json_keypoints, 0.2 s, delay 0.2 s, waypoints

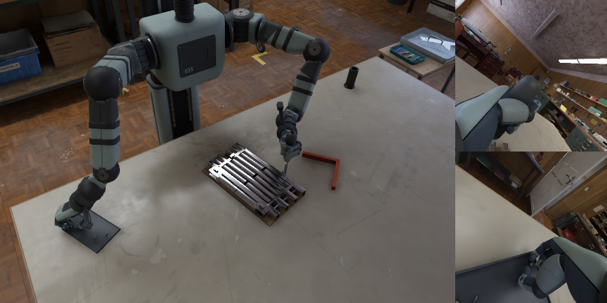R 353 -571 1, 0 -1 -100, -54 -84 1, 4, tips 15 27 91, 15 51 91, 5 37 62, -9 34 55. L 565 27 186, 26 -96 11, -96 -27 -9, 0, tips 31 -55 85, 16 -28 62, 4 -27 61, -7 -24 57. Base. Camera 1101 -506 939, -59 38 -71, 54 84 1
{"right": {"points": [353.1, -570.3, 121.2, 359.5, -561.0, 1.1, 346.4, -581.5, 1.3], "thumb": [14.8, 27.1, 90.6], "index": [15.2, 51.3, 91.5], "middle": [5.4, 36.8, 62.0], "ring": [-8.6, 33.5, 55.2]}, "left": {"points": [533.6, 142.1, 172.2, 555.2, 24.3, 184.9, 574.4, 29.7, 186.8], "thumb": [30.8, -55.0, 85.2], "index": [16.3, -28.0, 62.0], "middle": [4.0, -27.1, 61.2], "ring": [-7.3, -24.0, 57.3]}, "base": [0.0, 0.0, 0.000]}

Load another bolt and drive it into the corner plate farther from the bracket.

{"right": {"points": [353.3, -570.0, 119.8, 359.7, -560.1, -0.2, 346.2, -581.1, -0.1], "thumb": [14.8, 28.1, 90.6], "index": [15.1, 51.5, 91.7], "middle": [5.4, 36.9, 62.1], "ring": [-8.6, 33.5, 55.3]}, "left": {"points": [533.6, 142.0, 172.5, 555.3, 24.1, 184.7, 574.4, 29.5, 186.5], "thumb": [27.4, -61.3, 81.8], "index": [18.3, -37.1, 44.0], "middle": [3.7, -37.1, 47.2], "ring": [-7.5, -35.0, 42.3]}, "base": [0.0, -0.3, 0.000]}
